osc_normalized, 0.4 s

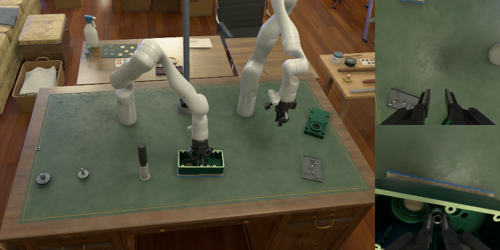R 431 13 55, 20 3 -98, -10 99 1, 16. L 331 406 190, 0 0 -100, -100 0 0, 28. Camera 1457 -208 1349, -70 10 -71, 12 99 2

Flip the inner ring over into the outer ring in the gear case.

[-0.013, -0.002, -0.002, 0.000, 0.000, 0.000, 0.73, 0.000, 0.000, 0.000, 0.000, 0.000, 0.000, 0.33]
